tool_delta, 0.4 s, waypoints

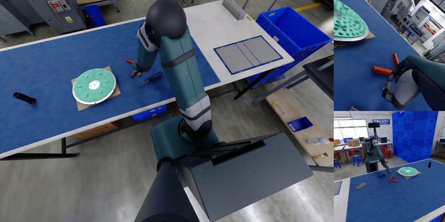R -210 668 548, -9 100 3, -53 -7 85, 0, tips 18 39 106, 19 56 107, 6 44 67. Base. Camera 716, 0 93 36, 100 0 0

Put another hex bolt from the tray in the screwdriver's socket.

R481508518506494496502t500496501i500504500m500499505 B500500500
